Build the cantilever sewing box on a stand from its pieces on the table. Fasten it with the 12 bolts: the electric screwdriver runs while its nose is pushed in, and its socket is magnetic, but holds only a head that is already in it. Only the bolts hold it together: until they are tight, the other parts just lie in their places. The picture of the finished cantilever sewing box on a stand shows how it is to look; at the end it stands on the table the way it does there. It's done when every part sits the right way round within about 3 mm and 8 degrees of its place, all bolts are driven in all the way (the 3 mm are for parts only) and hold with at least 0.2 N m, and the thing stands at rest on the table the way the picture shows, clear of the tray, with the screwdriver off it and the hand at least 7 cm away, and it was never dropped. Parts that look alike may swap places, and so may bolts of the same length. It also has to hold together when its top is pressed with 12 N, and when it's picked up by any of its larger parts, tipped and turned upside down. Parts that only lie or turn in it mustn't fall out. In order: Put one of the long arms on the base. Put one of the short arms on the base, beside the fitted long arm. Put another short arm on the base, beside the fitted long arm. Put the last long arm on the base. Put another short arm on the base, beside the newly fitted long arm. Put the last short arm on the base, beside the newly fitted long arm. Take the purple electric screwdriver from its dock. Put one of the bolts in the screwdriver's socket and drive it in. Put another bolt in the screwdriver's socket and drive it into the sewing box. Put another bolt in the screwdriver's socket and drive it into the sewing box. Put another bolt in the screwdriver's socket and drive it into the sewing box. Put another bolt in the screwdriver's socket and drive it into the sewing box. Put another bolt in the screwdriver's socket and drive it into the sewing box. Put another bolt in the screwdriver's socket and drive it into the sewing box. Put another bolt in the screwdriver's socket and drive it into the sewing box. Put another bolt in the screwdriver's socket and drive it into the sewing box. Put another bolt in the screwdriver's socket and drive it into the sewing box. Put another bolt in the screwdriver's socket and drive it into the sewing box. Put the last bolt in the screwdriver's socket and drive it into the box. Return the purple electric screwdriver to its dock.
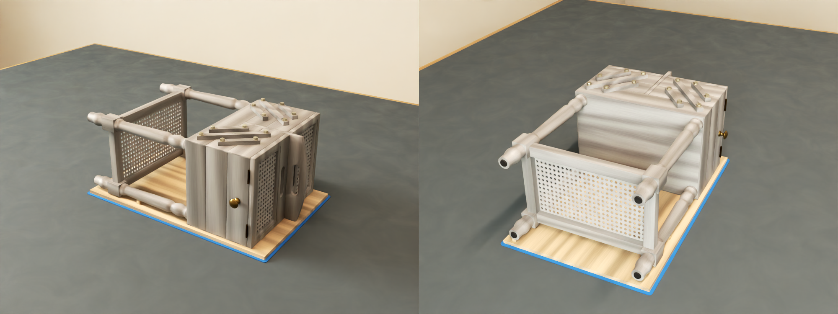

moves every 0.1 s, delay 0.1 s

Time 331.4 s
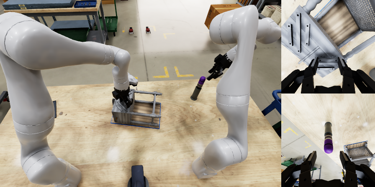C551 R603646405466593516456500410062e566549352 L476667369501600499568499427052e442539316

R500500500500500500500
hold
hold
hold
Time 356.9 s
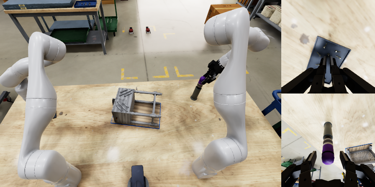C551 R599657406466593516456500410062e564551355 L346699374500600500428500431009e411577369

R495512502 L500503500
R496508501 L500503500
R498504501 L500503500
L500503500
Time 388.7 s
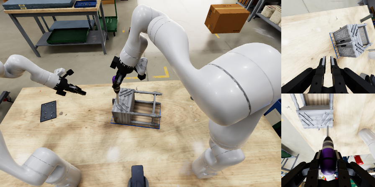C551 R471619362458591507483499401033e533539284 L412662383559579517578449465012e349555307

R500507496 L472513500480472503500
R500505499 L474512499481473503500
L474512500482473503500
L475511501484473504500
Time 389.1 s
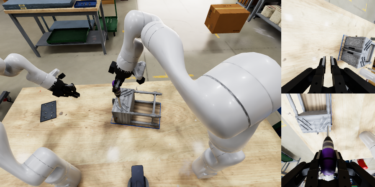C551 R472622360463593508480500402033e531540282 L401668383550585515584448514012e358549311

R500500500 L474512500485473504500
L475511501485473504500
L475511501486473504500
L477510501487474504500
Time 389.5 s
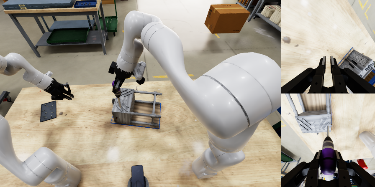C551 R471623360463593508480500402033e531540282 L390672383541590512571460558012e365547316

L476510500488473504500
L477510500488473504500
L476510500489473505500
L476510501490473505500
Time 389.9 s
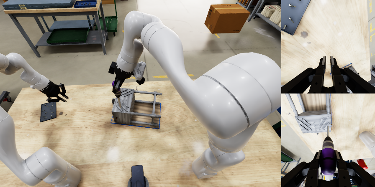C551 R472623360463593508480500402033e531540282 L381677383532594510543476587012e370547321

L476510500491472505500
L476510500491472505500e509503513
L476510500492472505500
L475510500493472506500
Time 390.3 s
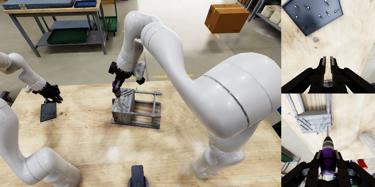C551 R471623360463593508480500402033e531540282 L370681384522597507505491599012e374548327

L476509501493472506500
L477509501494472506500
L477509500495471506500
L477512500495471506500
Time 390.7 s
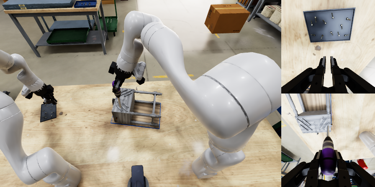C551 R471623360463593508480500402033e531540282 L360685384512599504464500593012e379549333

L477516500495471506500
L481517500497476506500
L486515500498483505500
L492512501499491503500
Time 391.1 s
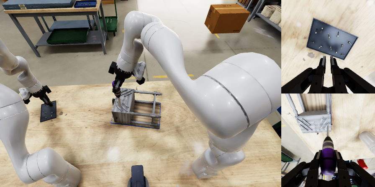C551 R471623360463593508480500402033e531540282 L351691384502600501430501571012e383554342

L496510501500496501500
L499505501
hold
hold
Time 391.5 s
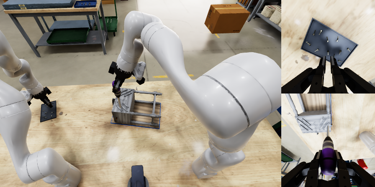C551 R471623360463593508480500402033e531540282 L349695385500600500424500565012e383556345

hold
hold
hold
hold
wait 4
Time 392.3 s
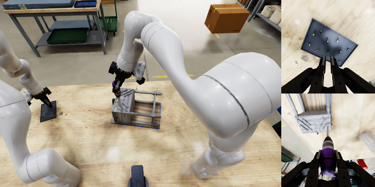C551 R472623360463593508480500402033e531540282 L349695385500600501424500565012e383556345

hold
hold
hold
hold
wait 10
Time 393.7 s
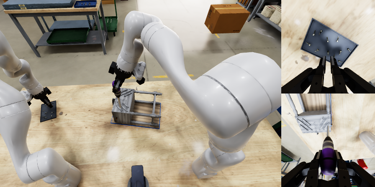C551 R472623360463593508480500402033e531540282 L349695385500600501424500565012e383556345

hold
hold
hold
hold
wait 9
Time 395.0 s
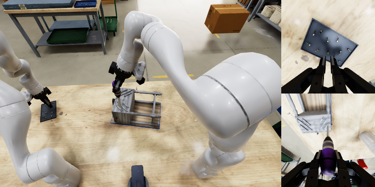C551 R472623360463593508480500402033e531540282 L349695385500600501424500565012e383556345

hold
hold
hold
hold
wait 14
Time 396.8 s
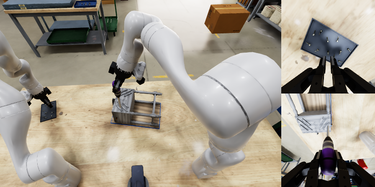C551 R472623360463593508480500402033e531540282 L349695385500600501424500565012e383556345

hold
hold
hold
hold
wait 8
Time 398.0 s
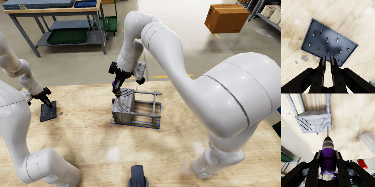C551 R472623360463593508480500402033e531540282 L349695385500600501424500565012e383556345

hold
hold
hold
hold
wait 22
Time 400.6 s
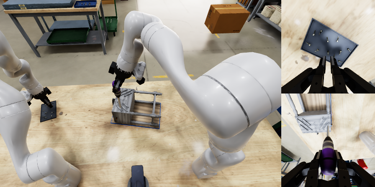C551 R472623360463593508480500402033e531540282 L349695385500600501424500565012e383556345

hold
hold
hold
hold
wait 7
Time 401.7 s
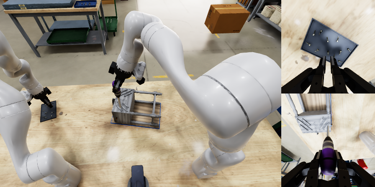C551 R472623360463593508480500402033e531540282 L349695385500600501424500565012e383556345

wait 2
R501500500
R501504498 L499502498
R502508497 L497503497500499500500
R501508497 L496506495499498500500
R500505499 L495507495500498500500
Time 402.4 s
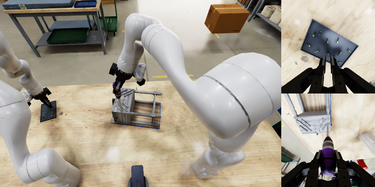C551 R472625359463593508481500402033e531540282 L348696384500600501423500564012e382557345

R500504499 L496508495
R501504500 L497506497500499500500
R501504500 L500505499
R500504500500500499500 L500504499
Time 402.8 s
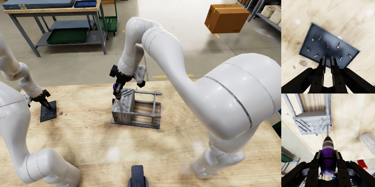C551 R472626359463593508481500402033e532540281 L347699382500600500422500563012e380558346

L500504499
L500504499
L500503499
L500503499
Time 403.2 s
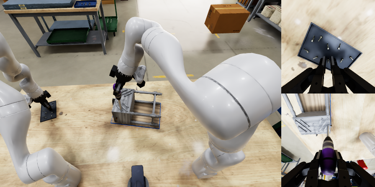C551 R472627359463593507481500402033e531540282 L347700382500600500422500563012e380559347

hold
L500502500
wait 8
R501502499
R501500500
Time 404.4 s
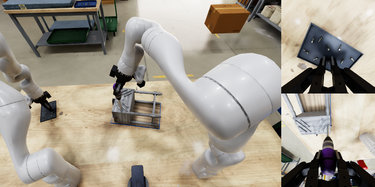C551 R472626359463593508481500402033e531540282 L347701382500600500422500562012e380559347

R501498500
R501498500
hold
R500500500
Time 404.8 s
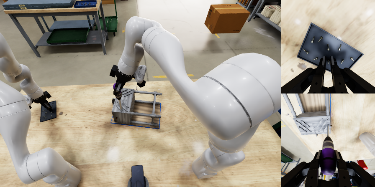C551 R472626359464593508481500402033e531540281 L347701382500600500422500562012e380559347

R500503500
R500504501
R500504501
R500504501
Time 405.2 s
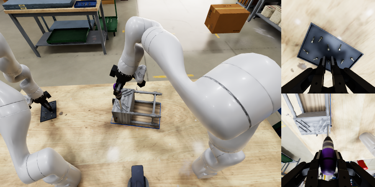C551 R472626359464593507481500402033e531540282 L347701382500600500422500562012e380559347

hold
hold
hold
hold
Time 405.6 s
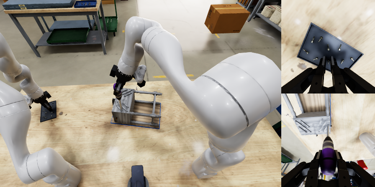C551 R472627359464593507481500402033e531540282 L347701382500600500422500562012e380559347

hold
hold
hold
hold
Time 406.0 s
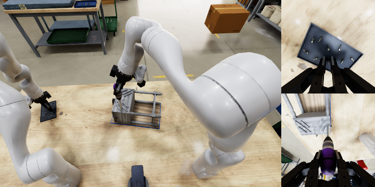C551 R472627359464593507481500402033e531540282 L347701382500600500422500562012e380559347

R500502500
R500500500
R499499500
R499498501
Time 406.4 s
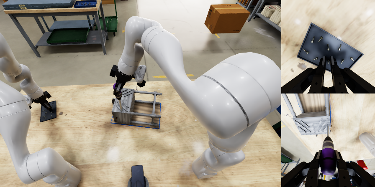C551 R472626359464593507481500402033e531540282 L347701382500600500422500562012e380559347

R499497501
R499497501
hold
hold
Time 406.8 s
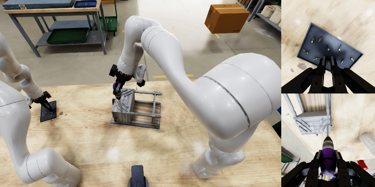C551 R472626359464593508481500402033e531540282 L347701382500600500422500562012e380559347

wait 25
R500498500
hold
R500499500
R500502500
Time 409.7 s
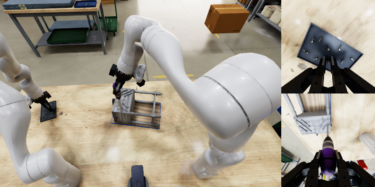C551 R472625359464593508481500402033e531540282 L347701382500600500422500562012e380559347

R500503499
R500504499
hold
hold
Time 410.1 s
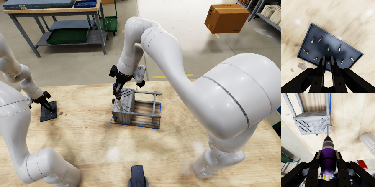C551 R472627359464593508480500402033e531540282 L347701382500600500422500562012e380559347

hold
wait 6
R501500500 L500502500500500500494
hold
R501501500
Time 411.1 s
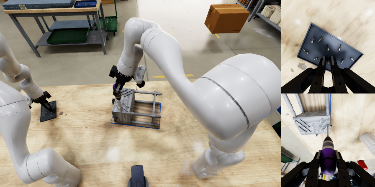C551 R472627359464593508481501402033e531540281 L347701382500600500422500562012e380559347

R501503500
R501505500
R501505500
R501506500 L500501500500500500497
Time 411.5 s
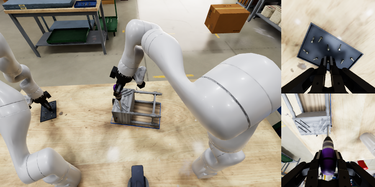C551 R472628359463593508481500402033e531540282 L347701382500600500422500562006e380559347

R500507500 L500501500500500500505
R500506500 L500501499
R499506499500500499500 L500500498
L499500496
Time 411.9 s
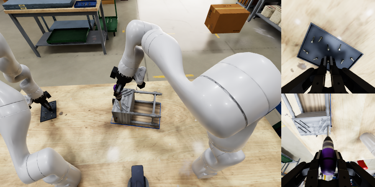C551 R472629359463593507481500402033e531540282 L347701382500600500422500563006e380559347

R500506498 L499499496e496498496
L500499496
R501505499 L500498498
L500499498500500500514
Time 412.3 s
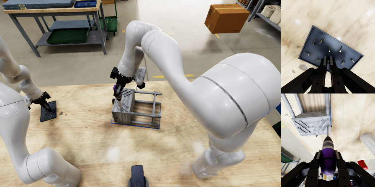C551 R472629359463593508480500402033e531540282 L346701380500600500422500563006e379558345

R501506500 L499499499500500500506
hold
hold
R500505499
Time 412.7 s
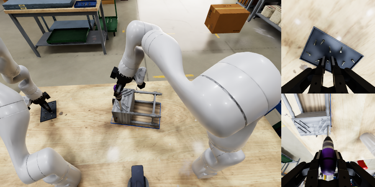C551 R472629359463593507481500402033e531540282 L346701380500600500422500563012e379558345

R499505499
hold
hold
L501501501
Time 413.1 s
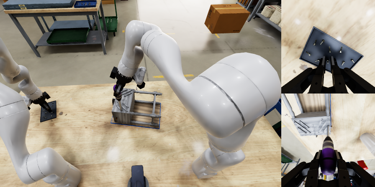C551 R472629359463593507480500402033e530540282 L346700380500600500422500563012e379558345

R500505499
L502501502
L502501503
R500506499 L503501504
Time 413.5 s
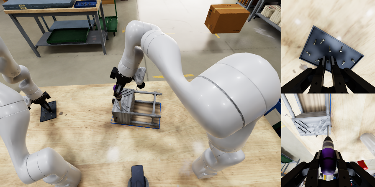C551 R472629359463593507480500402033e530540282 L347701380500600500422500562012e379558345

L504500505
L504500505
L504501505
L502501503
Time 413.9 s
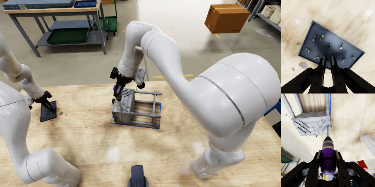C551 R472630359463593507480500402033e530540282 L348701382500600500422500563012e380559346

R500506500 L502501502
L501502501
R500505499 L501502500
L501502500500500500494
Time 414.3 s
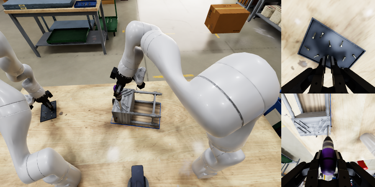C551 R472630359463593507481500402033e530540283 L349701383500600500422500562012e381559347

L501502500500500500494
R500505499 L501502500500500500494
L501502500500500500494
L501499500
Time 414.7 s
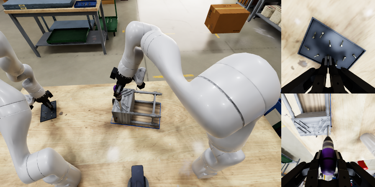C551 R472630359463593507480500402033e530540282 L349701383500600500422499562002e381559347

hold
L500502500
hold
R500505499
